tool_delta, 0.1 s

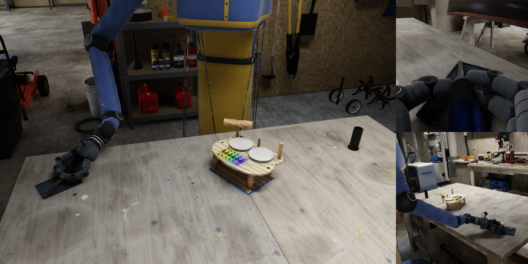R -518 762 982, -48 32 -82, -87 -1 50, 12, tips 0 -20 157, 15 15 159, -15 14 159. Base. Camera 793, 0 50 87, 100 0 0

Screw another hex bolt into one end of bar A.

R500500503500499500488t500515493i500487494m500485491 B500500500
